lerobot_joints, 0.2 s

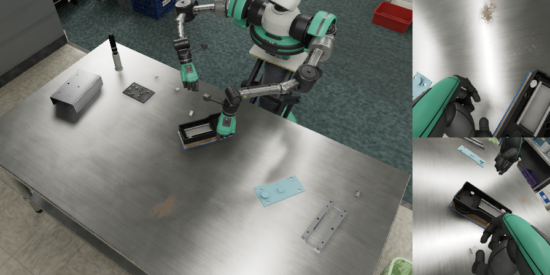R joints 62 70 -52 113 90 -65 -11, 475 -219 137, -10 0 -99, 65 76 -6, 4, tips 17 33 107, 18 61 108, 6 44 74, -10 40 66, -21 39 60. L joints 92 13 -77 54 73 -84 69, 640 30 139, -35 -34 -87, -81 -35 47, 18, tips 17 -24 107, 17 -70 108, 6 -44 74, -10 -40 66, -22 -39 60. Torso joints 209. Base. Camera 1529 556 1349, -53 -35 -77, -55 83 -1
{"right_j1.pos": 61.7, "right_j2.pos": 70.4, "right_j3.pos": -51.8, "right_j4.pos": 113.5, "right_j5.pos": 90.4, "right_j6.pos": -64.6, "right_j7.pos": -10.9, "right_grip.pos": 5, "right_thumb_x.pos": 17.0, "right_thumb_y.pos": 32.7, "right_thumb_z.pos": 106.6, "right_index_x.pos": 18.2, "right_index_y.pos": 60.8, "right_index_z.pos": 107.8, "right_middle_x.pos": 6.1, "right_middle_y.pos": 43.6, "right_middle_z.pos": 74.2, "right_ring_x.pos": -10.0, "right_ring_y.pos": 40.4, "right_ring_z.pos": 65.7, "right_little_x.pos": -21.4, "right_little_y.pos": 39.1, "right_little_z.pos": 59.6, "left_j1.pos": 92.5, "left_j2.pos": 13.4, "left_j3.pos": -77.3, "left_j4.pos": 54.5, "left_j5.pos": 73.1, "left_j6.pos": -83.6, "left_j7.pos": 68.8, "left_grip.pos": 19, "left_thumb_x.pos": 16.5, "left_thumb_y.pos": -23.6, "left_thumb_z.pos": 106.6, "left_index_x.pos": 16.9, "left_index_y.pos": -69.8, "left_index_z.pos": 108.2, "left_middle_x.pos": 5.7, "left_middle_y.pos": -43.5, "left_middle_z.pos": 74.3, "left_ring_x.pos": -10.2, "left_ring_y.pos": -39.8, "left_ring_z.pos": 66.3, "left_little_x.pos": -21.7, "left_little_y.pos": -38.7, "left_little_z.pos": 59.8, "t1.pos": 208.9, "forward.pos": 0.0, "left.pos": 0.0, "turn_left.pos": 0.0}

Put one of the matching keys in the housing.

{"right_j1.pos": 62.2, "right_j2.pos": 67.7, "right_j3.pos": -50.3, "right_j4.pos": 108.8, "right_j5.pos": 98.3, "right_j6.pos": -69.4, "right_j7.pos": -28.5, "right_grip.pos": 5, "right_thumb_x.pos": 17.1, "right_thumb_y.pos": 32.8, "right_thumb_z.pos": 106.6, "right_index_x.pos": 18.2, "right_index_y.pos": 60.6, "right_index_z.pos": 107.6, "right_middle_x.pos": 6.0, "right_middle_y.pos": 43.7, "right_middle_z.pos": 74.5, "right_ring_x.pos": -10.0, "right_ring_y.pos": 40.5, "right_ring_z.pos": 65.3, "right_little_x.pos": -21.1, "right_little_y.pos": 39.4, "right_little_z.pos": 59.6, "left_j1.pos": 92.5, "left_j2.pos": 13.3, "left_j3.pos": -77.4, "left_j4.pos": 54.4, "left_j5.pos": 73.1, "left_j6.pos": -83.6, "left_j7.pos": 68.7, "left_grip.pos": 19, "left_thumb_x.pos": 16.5, "left_thumb_y.pos": -23.4, "left_thumb_z.pos": 106.6, "left_index_x.pos": 16.9, "left_index_y.pos": -69.8, "left_index_z.pos": 108.1, "left_middle_x.pos": 5.7, "left_middle_y.pos": -43.6, "left_middle_z.pos": 74.4, "left_ring_x.pos": -10.3, "left_ring_y.pos": -40.0, "left_ring_z.pos": 65.5, "left_little_x.pos": -21.1, "left_little_y.pos": -39.4, "left_little_z.pos": 59.1, "t1.pos": 208.8, "forward.pos": 0.0, "left.pos": 0.0, "turn_left.pos": 0.0}
